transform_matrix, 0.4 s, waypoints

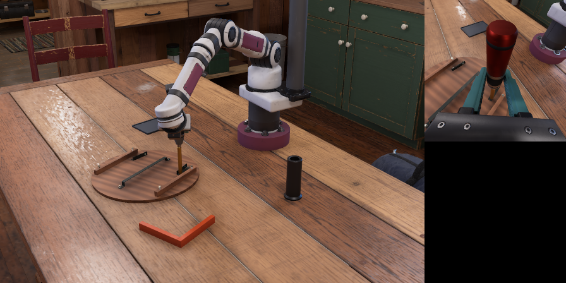R 345 79 906, -45 -73 -53, -85 53 0, 31. Camera 964 1347 1509, -45 -79 -41, -86 50 -2
matrix: -0.278 -0.851 -0.445 0.345 -0.445 0.525 -0.725 0.079 0.851 -0.003 -0.525 0.906; gripper: 0.031

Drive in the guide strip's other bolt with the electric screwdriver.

matrix: -0.289 -0.851 -0.439 0.343 -0.428 0.525 -0.736 0.082 0.856 -0.025 -0.516 0.908; gripper: 0.000
